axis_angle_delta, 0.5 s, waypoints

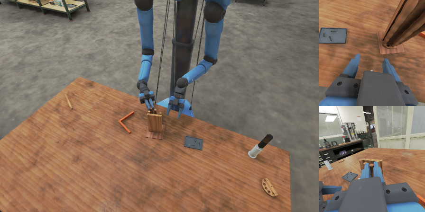R 519 33 953, 73 69 1, 69 -73 1, 13. L 427 150 839, 68 3 -74, 2 -100 -2, 68. Base. Camera 1077 361 1724, -59 -28 -76, -43 90 -1

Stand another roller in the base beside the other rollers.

right position: 0.4 0.4 -0.1; rotation: -0.61 0.79 -0.05 1.3; gripper: 2.7
left position: 0.0 0.0 0.0
base: 0.0 0.0 0.0
